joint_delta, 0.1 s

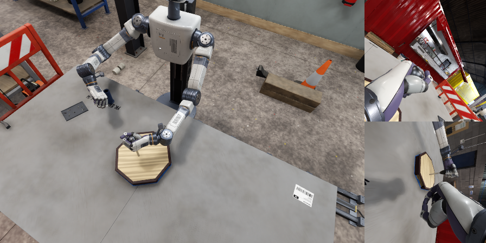R joints 46 42 -32 95 74 -67 -66, 635 -215 146, 53 -3 -85, 10 99 2, 0, tips 18 38 106, 20 51 108, 7 45 63, -10 43 56, -22 42 51. L joints 53 6 -14 43 111 -48 -6, 771 39 225, 0 -100 4, -99 0 -16, 0, tips 37 -65 102, 20 -35 72, 5 -33 72, -9 -29 69, -21 -28 67. Torso joints 628. Base. Camera 1071 446 1048, -51 -17 -84, -38 92 5

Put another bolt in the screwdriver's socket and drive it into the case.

R476504511527525535409500t501504498i500496498m500500500r500500500l500500500 L500497505489504496490500t498490495i501492482m500489482r498489481l498487479 B500500500
